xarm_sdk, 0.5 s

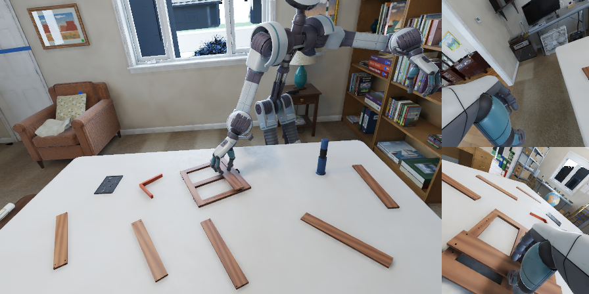R 315 -665 47, 1 1 -100, -9 -100 -1, 24, tips 22 38 152, 30 80 153, 5 85 154. L 660 245 335, 0 0 -100, -100 0 0, 45, tips 21 -25 153, 30 -91 155, 6 -91 154. Base. Camera 1245 -1119 760, -79 38 -49, 47 88 -9
right.set_servo_cartesian([314.9, -665.1, 47.3, -179.6, -0.4, -5.2])
right.set_gripper_position(173)
right.move_thumb(21.5, 37.9, 152.0)
right.move_index(29.5, 80.1, 153.3)
right.move_middle(5.4, 84.9, 153.9)
left.set_servo_cartesian([659.9, 245.1, 335.3, 179.8, -0.1, -90.2])
left.set_gripper_position(322)
left.move_thumb(21.0, -25.2, 153.4)
left.move_index(29.7, -90.7, 154.6)
left.move_middle(6.0, -90.7, 154.2)
base.move(0.0, 0.0, 0.0)

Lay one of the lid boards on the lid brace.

right.set_servo_cartesian([312.0, -667.0, 47.3, -180.5, 0.1, -6.2])
right.set_gripper_position(69)
right.move_thumb(25.0, 62.8, 143.0)
right.move_index(29.7, 65.6, 148.5)
right.move_middle(5.8, 76.0, 150.8)
left.set_servo_cartesian([659.9, 245.2, 335.3, 179.9, 0.0, -90.2])
left.set_gripper_position(326)
left.move_thumb(20.9, -24.6, 153.3)
left.move_index(29.7, -90.9, 154.6)
left.move_middle(6.0, -90.9, 154.2)
base.move(-0.1, -0.1, 0.0)
